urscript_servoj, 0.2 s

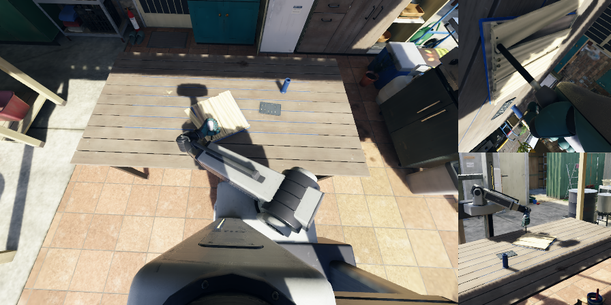R joints -56 66 43 -71 -92 17, 446 226 139, 17 -98 -13, 93 20 -30, 0, tips 34 66 101, 18 32 74, 5 29 74, -8 26 69, -20 27 69. Torso joints 690. Base. Camera 9 174 884, 36 1 -93, 3 -100 0
servoj([-0.9821, 1.1436, 0.043, -1.2397, -1.5999, 0.2894])
rq_move(255)
set_thumb([0.034, 0.066, 0.101])
set_index([0.018, 0.032, 0.074])
set_middle([0.005, 0.029, 0.074])
set_ring([-0.008, 0.026, 0.069])
set_little([-0.020, 0.027, 0.069])
set_torso([0.690])
set_base([0.000, 0.000, 0.0000])

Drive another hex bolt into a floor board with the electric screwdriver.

servoj([-0.9817, 1.1441, 0.046, -1.2442, -1.6079, 0.2694])
set_thumb([0.033, 0.068, 0.101])
set_index([0.019, 0.031, 0.073])
set_middle([0.005, 0.029, 0.073])
set_ring([-0.009, 0.029, 0.053])
set_little([-0.018, 0.028, 0.048])
set_base([0.000, 0.000, -0.0002])
